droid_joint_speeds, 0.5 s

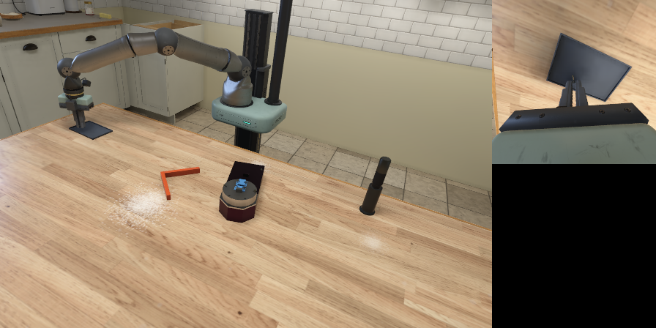R joints 22 64 -32 54 31 68 105, 606 -401 32, 1 -1 -100, -43 90 -1, 6. Torso joints 431. Base. Camera 1330 682 617, -77 -36 -53, -47 88 8

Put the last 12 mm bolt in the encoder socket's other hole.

[-0.15, -0.32, 0.13, 0.50, 0.10, -0.24, -0.20, 1.00, 0.000, 0.000, 0.000, 0.000]
